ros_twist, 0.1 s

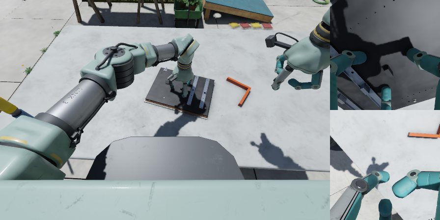R 384 -346 1029, 0 0 -100, 43 -90 0, 10, tips 0 0 147, 17 10 108, -17 10 109. L 566 -84 797, 1 -1 -100, 31 95 -1, 76, tips 0 46 146, 33 -22 146, -47 -25 147. Base. Head 0 59. Camera 93 -3 1367, 52 0 -85, 0 -100 0

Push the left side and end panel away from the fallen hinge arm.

right_twist: {linear: {x: 0.000, y: 0.000, z: 0.000}, angular: {x: 0.00, y: 0.00, z: 0.00}}
right_gripper: {position: 0.010}
right_thumb: {thumb_x: 0.000, thumb_y: 0.000, thumb_z: 0.000}
right_index: {index_x: 0.000, index_y: 0.000, index_z: 0.000}
right_middle: {middle_x: 0.000, middle_y: 0.000, middle_z: 0.000}
left_twist: {linear: {x: -0.050, y: 0.005, z: -0.002}, angular: {x: 0.00, y: 0.00, z: 0.00}}
left_gripper: {position: 0.078}
left_thumb: {thumb_x: 0.000, thumb_y: 0.000, thumb_z: 0.000}
left_index: {index_x: 0.000, index_y: 0.000, index_z: 0.000}
left_middle: {middle_x: 0.013, middle_y: 0.003, middle_z: 0.007}
cmd_vel: {linear: {x: 0.000, y: 0.000}, angular: {z: 0.00}}
head: {pan: 0.00, tilt: 0.00}
